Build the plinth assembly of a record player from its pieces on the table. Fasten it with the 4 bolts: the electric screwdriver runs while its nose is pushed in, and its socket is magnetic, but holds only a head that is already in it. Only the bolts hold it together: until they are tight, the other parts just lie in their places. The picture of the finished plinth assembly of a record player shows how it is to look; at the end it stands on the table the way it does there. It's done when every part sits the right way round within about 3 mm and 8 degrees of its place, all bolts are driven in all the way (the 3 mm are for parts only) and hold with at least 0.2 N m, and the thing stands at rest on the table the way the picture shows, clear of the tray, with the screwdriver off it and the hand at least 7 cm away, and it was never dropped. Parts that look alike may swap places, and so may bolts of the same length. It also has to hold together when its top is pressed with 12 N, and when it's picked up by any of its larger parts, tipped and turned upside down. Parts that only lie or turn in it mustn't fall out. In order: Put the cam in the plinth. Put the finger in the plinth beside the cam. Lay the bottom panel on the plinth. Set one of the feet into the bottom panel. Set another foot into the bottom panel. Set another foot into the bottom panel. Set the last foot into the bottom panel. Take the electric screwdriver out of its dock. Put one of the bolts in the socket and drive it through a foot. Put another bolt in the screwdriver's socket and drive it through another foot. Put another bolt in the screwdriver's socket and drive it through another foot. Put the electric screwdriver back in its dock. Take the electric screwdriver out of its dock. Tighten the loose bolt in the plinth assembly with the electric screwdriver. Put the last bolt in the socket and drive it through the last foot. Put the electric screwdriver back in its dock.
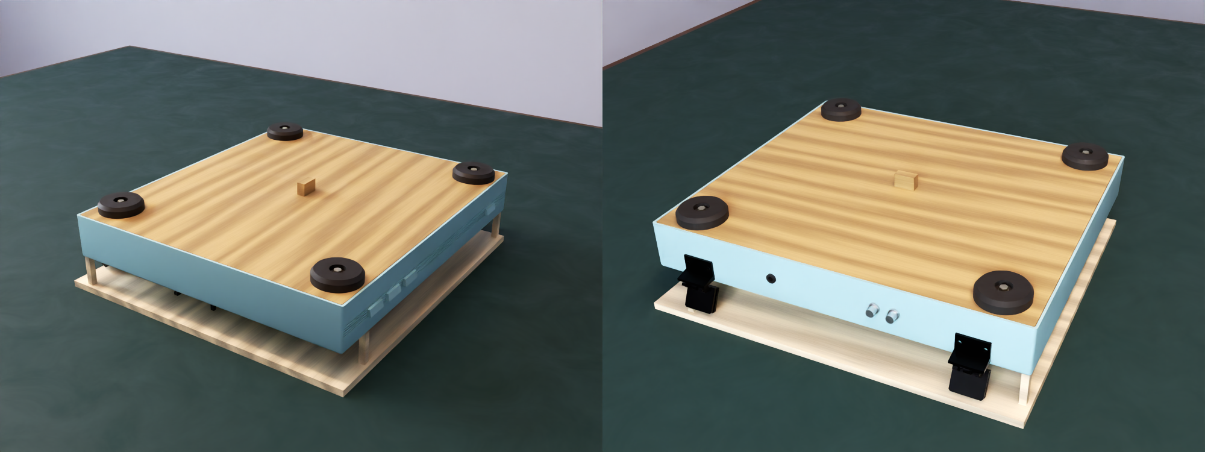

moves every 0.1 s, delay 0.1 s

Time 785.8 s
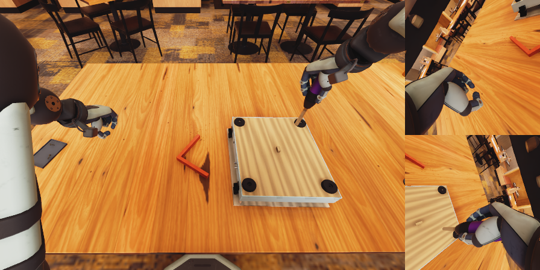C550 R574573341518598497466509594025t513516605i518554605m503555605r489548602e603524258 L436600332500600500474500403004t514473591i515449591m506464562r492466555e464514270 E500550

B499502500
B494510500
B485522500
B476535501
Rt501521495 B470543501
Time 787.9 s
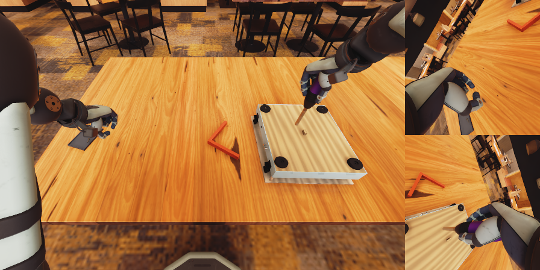C550 R574573341518598497466509594025t513516605i518554605m502554605r489548602e602524258 L436600332500600500474500403004t514473591i515449591m506464562r492466555e464514270 E500550

hold
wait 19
L498500499500499500500
L496502501500496500500
L492504502501492500500
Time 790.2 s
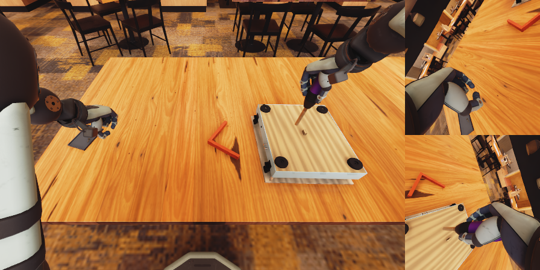C550 R574573341518598497466509594025t513516605i518554605m502554605r489548602e603524258 L436600332500600500475500403004t514473591i515449591m506464562r492466555e464514270 E500550

L489506504501488499500e496500502
Rt499521494 L486508505501485499500
L483508506501483500500e499503505
L483509506501482500500
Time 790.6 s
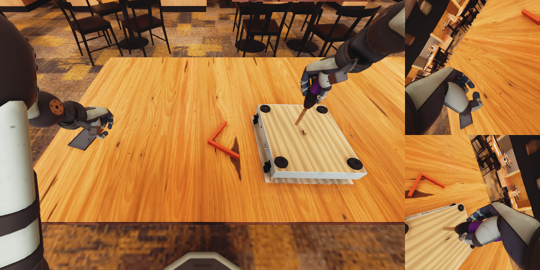C550 R574573341518598497466509594025t512516605i518554605m502554605r489548602e603524258 L432602334501600500491500400004t514473591i515449591m506464562r492466555e464514271 E500550

Rt500521495 L483510507501482500500e498504506
L483511506501482500500e494503505
L482510506502482500500e493502505
Rt501521495 L482509506502482500500
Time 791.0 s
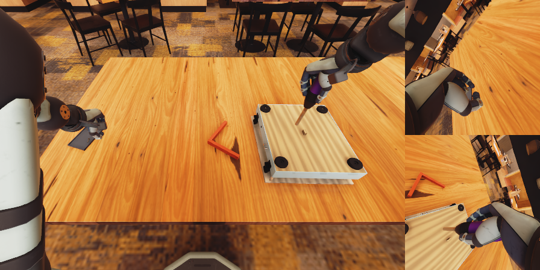C550 R574573341518598497466509594025t512516605i518554605m502554605r489548602e602524258 L425607337501600501517501401004t514473591i515449591m506464562r492466555e463515273 E500550

L483509506501482500500e499507509
L484510506501482500500e496506509
L484509507501481500500e495506509
L483508507501481500500
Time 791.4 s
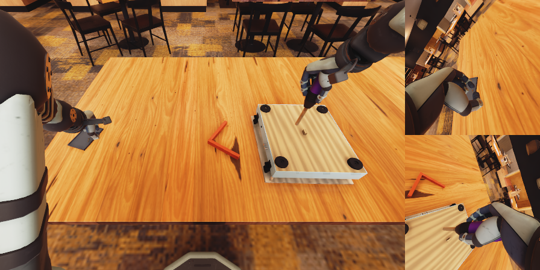C550 R574573341518598497466509594025t512516605i518554605m502554605r489548602e602524258 L418611341500600503542503409004t514473591i515449591m506464562r492466555e461517276 E500550

L483509506501482501500
L484509505501482501500
L484509505501482501500
L484509505501482500500
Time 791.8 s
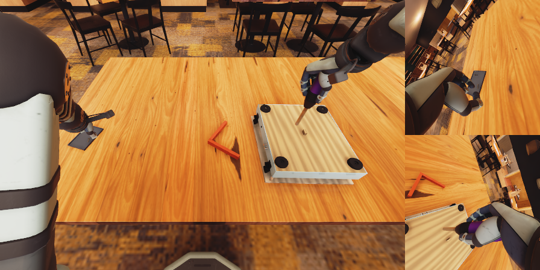C550 R574573341518598497466509594025t512516605i518554605m502554605r489548602e603524258 L411615344499600504565504424004t514473591i515449591m506464562r492466555e461522281 E500550

L483510506501482500500
L483510507501482501500
L483510507501482501500
L482510507501482501500
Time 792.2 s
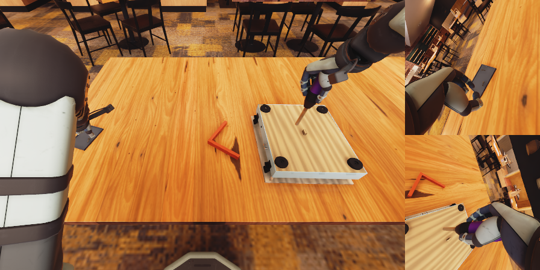C550 R574573341518598497466509594025t512516605i518554605m502554605r489548602e603524258 L404619347497600505583505444004t514473591i515449591m506464562r492466555e461527287 E500550

L482510507501481501500
L483509507501482501500
L484509506501482501500
L485511505501483501500
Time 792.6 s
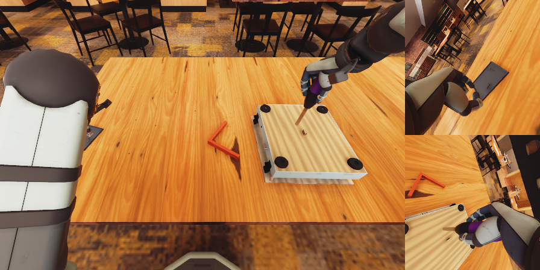C550 R574573341518598497466509594025t512516605i518554605m502554605r489548602e603524258 L397624350495600505595507469004t514473591i515449591m506464562r492466555e458535293 E500550

L487515504501486501500
Rm502489495 L490518502501490501500
L495517500
L499512499500499500500
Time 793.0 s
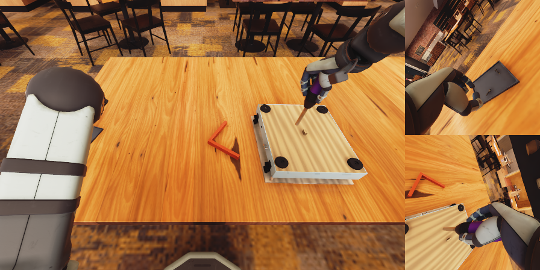C550 R574573340518598497466509594025t512516605i518554605m503554605r489548602e603524258 L391630352492600505599508489004t514473591i515449591m506464562r492466555e454543298 E500550

Rt502521495m500490496 L500505499
hold
hold
hold
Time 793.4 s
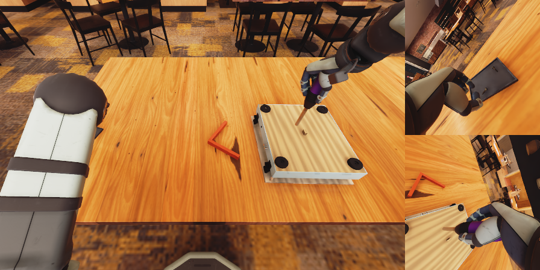C550 R574572340518598497466509594025t513516605i518554605m503554605r489548602e603524258 L391633352492600504599508490004t514473591i515449591m506464562r492466555e454546299 E500550

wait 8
Rt500521494
hold
hold
Rt500521495
hold
hold
hold
hold
hold
